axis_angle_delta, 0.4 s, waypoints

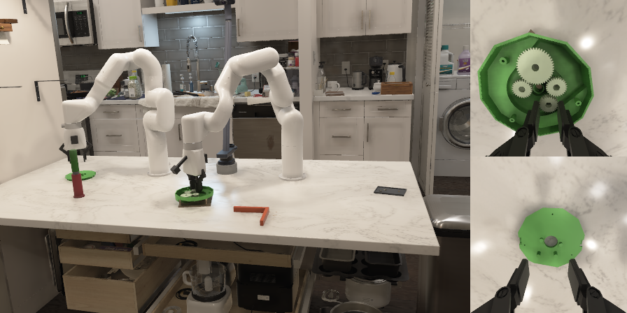R 176 -706 103, -2 -2 -100, -55 84 -1, 58. L 400 -8 62, 0 1 -100, -54 -84 -1, 27. Camera 2055 645 603, -93 -27 -24, -27 96 -5

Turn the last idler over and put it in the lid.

right position: 0.0 0.0 0.0; gripper: 5.8
left position: -0.1 0.3 0.2; rotation: 0.00 0.00 -1.00 11.5; gripper: 1.7
